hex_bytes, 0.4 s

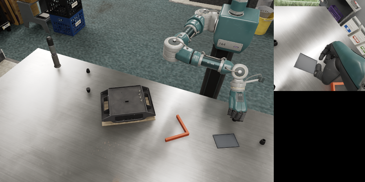R 473 858 679, 0 100 0, -3 0 -100, 4, tips 18 33 106, 18 60 108, 7 44 74, -9 40 66, -21 39 60. Base. Camera 1010, 0 71 70, 100 -1 0

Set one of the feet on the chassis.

B2C9397FA7F2806472F54800800800800800800800800800800800800800800800800800800
